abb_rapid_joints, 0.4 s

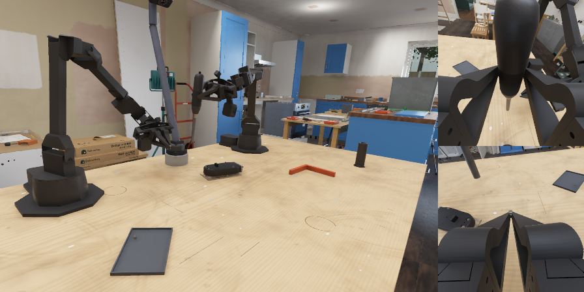R joints 106 6 125 -59 82 -46, 151 -162 128, 88 1 -48, 0 -100 -3, 2. L joints 60 18 78 70 43 107, 237 -109 302, -21 -93 -30, -98 19 11, 32. Camera 836 -689 337, -64 74 -23, 75 66 4
T_ROB_R: MoveAbsJ [105.9,5.8,124.6,-58.7,82.2,-46.2], vmax, fine, tool0;
T_ROB_R: g_MoveTo 1.9;
T_ROB_L: MoveAbsJ [60.5,18.0,78.0,70.5,43.0,107.3], vmax, fine, tool0;
T_ROB_L: g_MoveTo 32.1;

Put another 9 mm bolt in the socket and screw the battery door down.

T_ROB_R: MoveAbsJ [100.5,12.7,115.2,-62.5,79.2,-52.1], vmax, fine, tool0;
T_ROB_R: g_MoveTo 0.0;
T_ROB_L: g_MoveTo 21.4;
